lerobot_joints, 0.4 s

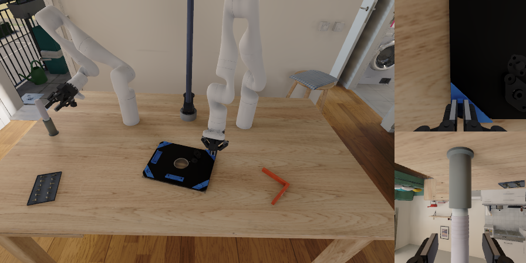R joints -110 58 25 128 -75 96 9, 134 -693 137, 91 -33 -23, 34 94 0, 56. L joints 44 30 13 125 -15 26 -5, 344 131 57, 0 0 -100, -25 -97 0, 7. Camera 1072 28 783, -77 2 -64, 0 100 4
{"right_j1.pos": -110.3, "right_j2.pos": 58.4, "right_j3.pos": 25.0, "right_j4.pos": 127.6, "right_j5.pos": -75.5, "right_j6.pos": 96.2, "right_j7.pos": 8.5, "right_grip.pos": 66, "left_j1.pos": 44.4, "left_j2.pos": 30.3, "left_j3.pos": 12.7, "left_j4.pos": 124.9, "left_j5.pos": -14.5, "left_j6.pos": 26.1, "left_j7.pos": -5.4, "left_grip.pos": 8}

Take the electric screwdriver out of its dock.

{"right_j1.pos": -104.9, "right_j2.pos": 60.2, "right_j3.pos": 21.5, "right_j4.pos": 129.5, "right_j5.pos": -83.7, "right_j6.pos": 93.8, "right_j7.pos": 9.7, "right_grip.pos": 66, "left_j1.pos": 44.3, "left_j2.pos": 30.3, "left_j3.pos": 12.7, "left_j4.pos": 124.9, "left_j5.pos": -14.5, "left_j6.pos": 26.2, "left_j7.pos": -5.4, "left_grip.pos": 0}
